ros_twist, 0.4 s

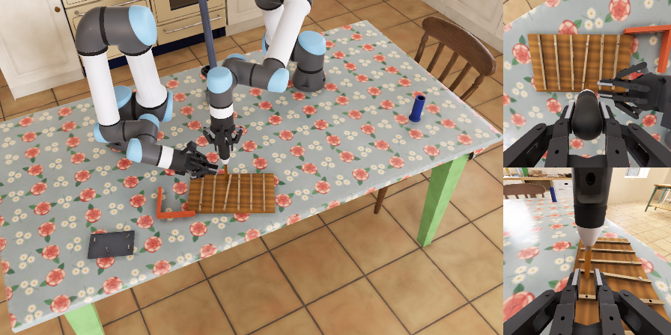R 436 -200 841, 35 85 -40, 93 -37 1, 21. L 458 -152 952, 4 -2 -100, -42 -91 0, 35. Camera 1603 -565 2151, -62 28 -73, 42 91 -1

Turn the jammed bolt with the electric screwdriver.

right_twist: {linear: {x: -0.002, y: -0.004, z: 0.002}, angular: {x: 0.00, y: 0.00, z: 0.00}}
right_gripper: {position: 0.021}
left_twist: {linear: {x: -0.002, y: -0.001, z: 0.000}, angular: {x: 0.00, y: 0.00, z: 0.00}}
left_gripper: {position: 0.025}
